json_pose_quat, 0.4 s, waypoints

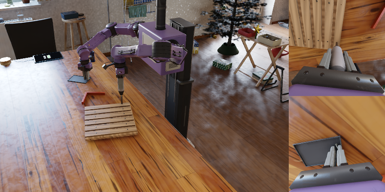R 475 -346 19, 0 0 -100, -75 66 0, 10. L 377 116 167, 1 0 -100, -33 -95 0, 37. Base. Camera 883 1519 987, -37 -77 -52, -90 43 0
{"right": {"position": [0.475, -0.346, 0.019], "rotation": [0.001, 0.413, -0.911, 0.001], "gripper": 0.010}, "left": {"position": [0.377, 0.116, 0.167], "rotation": [0.001, 0.986, -0.165, 0.005], "gripper": 0.037}, "base": [0.000, 0.000, 0.000]}

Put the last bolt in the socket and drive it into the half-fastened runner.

{"right": {"position": [0.475, -0.346, 0.014]}, "left": {"position": [0.376, 0.116, 0.164], "gripper": 0.027}}
